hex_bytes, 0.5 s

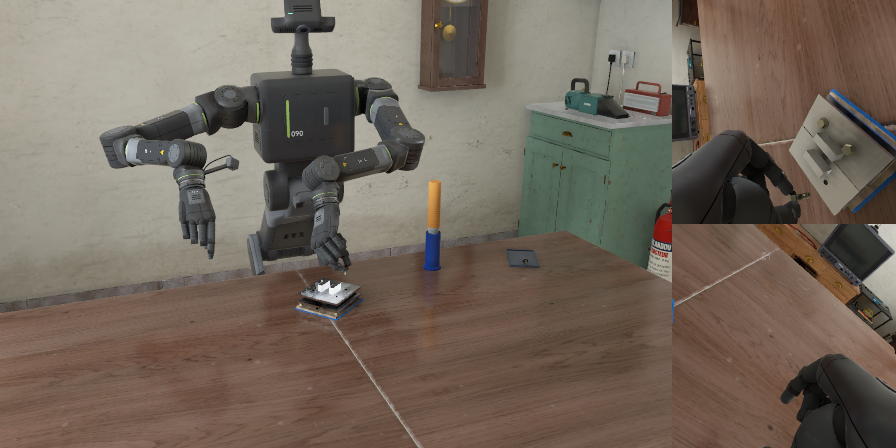R -300 520 1337, 1 100 1, 33 0 -94, 30, tips 16 16 124, 15 78 125, 6 44 74, -10 40 66, -22 39 59. L 8 571 1351, 58 81 -11, 50 -24 83, 0, tips 15 -36 124, 16 -58 125, 6 -44 69, -10 -42 60, -22 -40 55. Base. Camera 671, -1 33 94, 100 2 0

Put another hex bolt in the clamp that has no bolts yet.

800800800800800800AF180080080080080080080080080080080080080080080089279A8D5800800800FFF800800800800800800800800800800800800800800800800800800
